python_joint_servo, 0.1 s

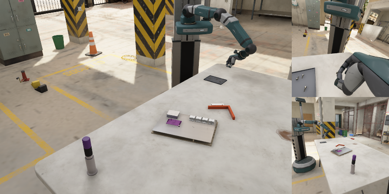R joints -36 82 47 96 -139, 474 259 78, 3 -46 -89, -100 -8 0, 0, tips 18 38 106, 19 51 108, 7 44 68. Torso joints 716. Base. Camera 2287 -281 815, -88 -5 -48, -3 100 -4
arm.servo_j([-0.627, 1.432, 0.820, 1.674, -2.427])
arm.gripper.move(0.000)
arm.move_thumb(0.018, 0.038, 0.106)
arm.move_index(0.019, 0.051, 0.108)
arm.move_middle(0.007, 0.044, 0.068)
torso.move(0.716)
base.move(0.000, 0.000, 0.000)

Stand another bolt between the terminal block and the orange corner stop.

arm.servo_j([-0.724, 1.420, 0.799, 1.720, -2.413])
arm.move_thumb(0.018, 0.040, 0.106)
arm.move_index(0.020, 0.049, 0.107)
